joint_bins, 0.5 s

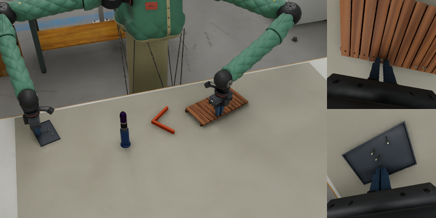R joints 54 90 -74 100 -94 70 -81, 582 -733 15, 0 0 -100, 100 4 0, 2. L joints 89 40 -108 107 84 -73 86, 728 132 39, 0 0 -100, -30 95 0, 10. Torso joints 628. Base. Camera 1988 -552 1357, -70 22 -68, 29 96 1

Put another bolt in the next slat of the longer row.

144 134 129 135 141 142 126 0 133 135 142 135 144 131 84 31 133 128 128 128
